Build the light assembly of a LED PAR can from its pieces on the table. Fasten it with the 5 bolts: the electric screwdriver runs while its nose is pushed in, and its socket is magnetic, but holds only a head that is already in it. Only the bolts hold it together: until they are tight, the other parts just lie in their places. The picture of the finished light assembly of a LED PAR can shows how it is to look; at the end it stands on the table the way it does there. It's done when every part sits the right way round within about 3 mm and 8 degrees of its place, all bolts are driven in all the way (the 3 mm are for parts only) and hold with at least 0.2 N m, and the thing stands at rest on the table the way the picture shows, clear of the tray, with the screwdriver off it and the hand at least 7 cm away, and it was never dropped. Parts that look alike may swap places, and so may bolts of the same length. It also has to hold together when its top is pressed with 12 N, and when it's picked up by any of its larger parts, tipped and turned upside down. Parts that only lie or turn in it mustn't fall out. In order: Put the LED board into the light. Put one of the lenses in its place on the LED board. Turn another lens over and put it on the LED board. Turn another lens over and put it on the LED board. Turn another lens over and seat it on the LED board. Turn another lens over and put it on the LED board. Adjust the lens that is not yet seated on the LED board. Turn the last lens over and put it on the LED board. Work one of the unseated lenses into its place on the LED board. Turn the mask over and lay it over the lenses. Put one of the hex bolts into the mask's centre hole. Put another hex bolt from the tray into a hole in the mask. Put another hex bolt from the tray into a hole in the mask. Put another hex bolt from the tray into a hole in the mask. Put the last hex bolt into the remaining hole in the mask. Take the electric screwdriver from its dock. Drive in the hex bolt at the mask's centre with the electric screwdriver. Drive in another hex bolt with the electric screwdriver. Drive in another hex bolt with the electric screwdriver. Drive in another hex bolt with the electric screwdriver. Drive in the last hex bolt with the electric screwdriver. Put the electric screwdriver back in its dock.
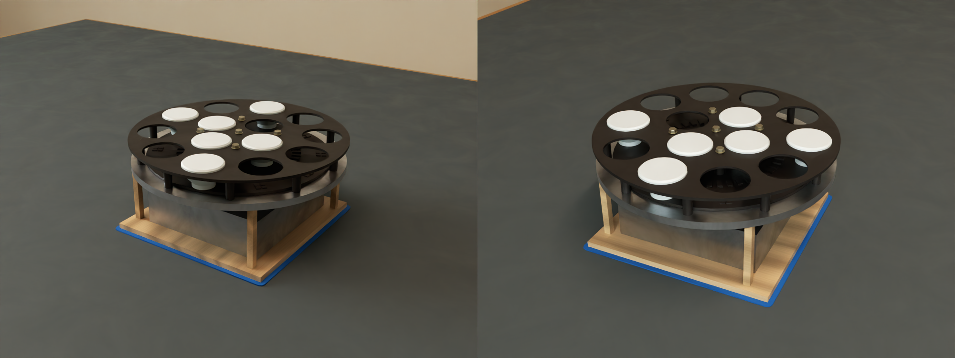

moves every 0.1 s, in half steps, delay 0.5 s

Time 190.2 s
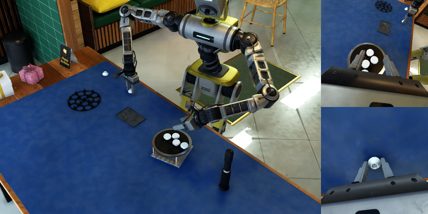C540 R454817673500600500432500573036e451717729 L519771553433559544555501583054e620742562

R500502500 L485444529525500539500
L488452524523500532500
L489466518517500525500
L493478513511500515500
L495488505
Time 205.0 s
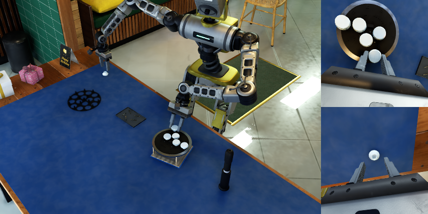C540 R409806720501600500432500573054e459704740 L517797569476590465417500556036e595735560

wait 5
L500502498
L503502497
L507504498
hold
hold
L500500500
hold
hold
hold
hold
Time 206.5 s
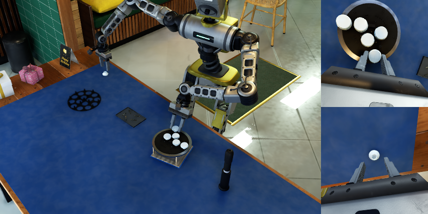C540 R409806720501600500432500573054e459704740 L518798568476590465417500556036e596735559

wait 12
L501500502
hold
L501502502
L500504500
L500504500
hold
L500502500
L500504500
hold
L500504500
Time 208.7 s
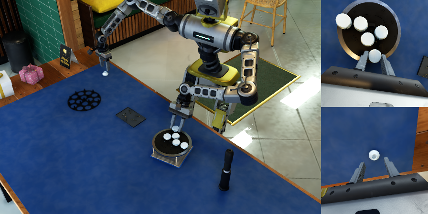C540 R409806720501600500432500573054e459704740 L518798569476590465417500556036e596735560

L500504500
hold
L502504500
L500506500
L500500500
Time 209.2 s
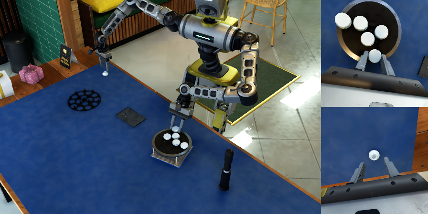C540 R409806720501600500432500573054e459704740 L518799569476590465417500556036e596735560

hold
hold
hold
hold
hold
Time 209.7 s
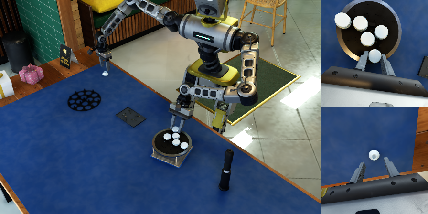C540 R409806720501600500432500573054e459704740 L518799569476590464417500556036e596736560

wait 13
L498502500
hold
hold
hold
L502502500
hold
L502500499
hold
hold
hold
L498500500
L498500500500500500514
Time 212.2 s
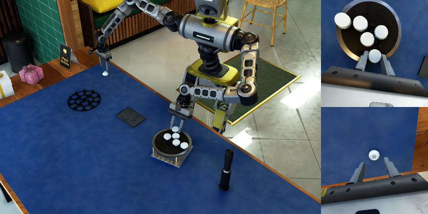C540 R409806720501600500432500573054e459704740 L518799569476590465417500556036e596736560

L498500500500500500508
hold
hold
hold
hold
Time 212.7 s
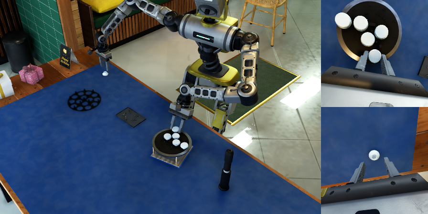C540 R409806720501600500431500573054e459704740 L518799568476590465417500556036e597736560

hold
hold
hold
hold
hold
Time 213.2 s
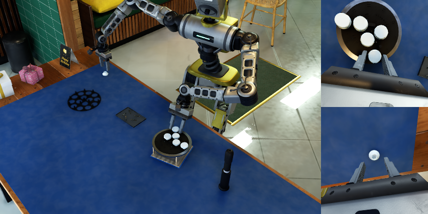C540 R409806720501600500431500573054e459704740 L518799568476590465417500556044e596736560

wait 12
L500496500
L500488502
L500476500
L500468500
L499464498500504498500
L499466496503512497500
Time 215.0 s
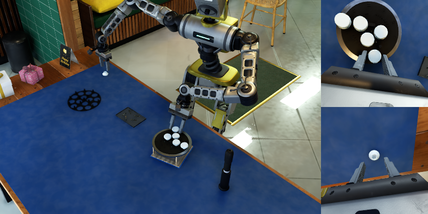C540 R409806720501600500432500573054e459704740 L518799568476590465417500556044e596736560

L496472493503522495500
L494480492503534495500
L490490491504544493500
L490494489506550493500
L490496491505554495500
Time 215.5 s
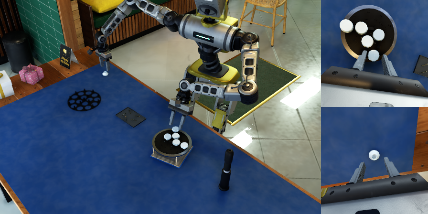C540 R409806720501600500432500573054e459704740 L518792568476591466419500558044e597733559

L490496491505554497500
L490496491504554499500
L490494491504556501500
L490494491501556502500e507488498
L488496489501556504500
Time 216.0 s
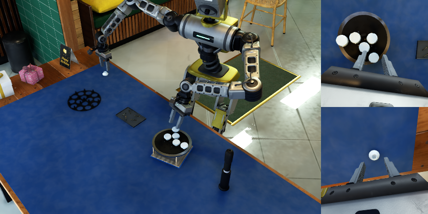C540 R409806720501600500431500573054e459704740 L516788566471594479445502583044e600728557

L488496489501554506500
L490498489502552509500
L489498487500546510500
L486502482500538510500
L482506479501528506500
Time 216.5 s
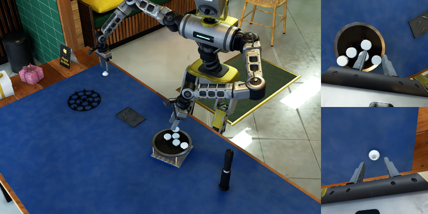C540 R409806720501600500432500573054e459703740 L513787564466594498493499600044e603725556

L483512477499516504500
L486516482
L490516489
L495514497500500500500
L499510498
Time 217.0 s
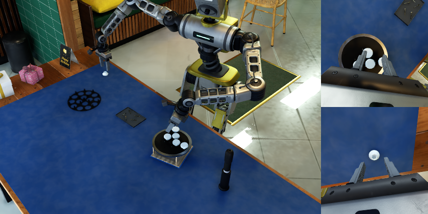C540 R409806720501600500431500573054e459703740 L510787560461591514533500594044e603726557

L500506498
L500502500
hold
hold
hold
